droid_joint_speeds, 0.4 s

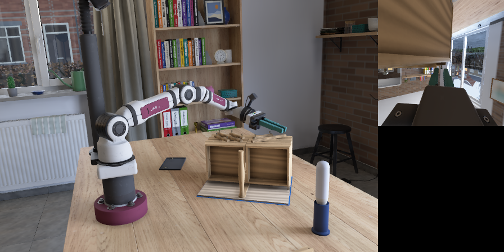R joints -27 73 44 -108 97 -92, 617 54 195, 49 -84 -24, 87 50 4, 12. Camera -18 -1036 523, 24 94 -23, 96 -26 -6

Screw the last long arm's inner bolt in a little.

[-0.01, -0.15, 0.20, 0.02, -0.01, 0.04, 0.85]
